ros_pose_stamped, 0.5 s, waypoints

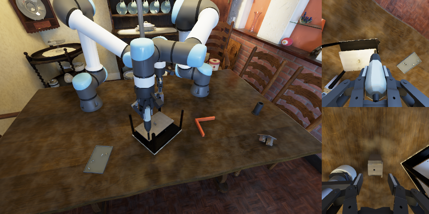R 151 67 914, 0 0 -100, 100 -6 0, 58. L 491 -56 1013, 1 -1 -100, 50 -87 2, 32. Camera 957 -89 1446, -74 15 -66, 20 98 0
right_pose: {position: {x: 0.1510, y: 0.0668, z: 0.9142}, orientation: {x: 0.727, y: 0.687, z: -0.002, w: 0.001}}
right_gripper: {position: 0.0578}
left_pose: {position: {x: 0.4906, y: -0.0563, z: 1.0128}, orientation: {x: 0.966, y: 0.258, z: 0.003, w: 0.008}}
left_gripper: {position: 0.0323}

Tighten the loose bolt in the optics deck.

left_pose: {position: {x: 0.4897, y: -0.0545, z: 1.0218}, orientation: {x: 0.966, y: 0.258, z: 0.002, w: 0.007}}
left_gripper: {position: 0.0225}
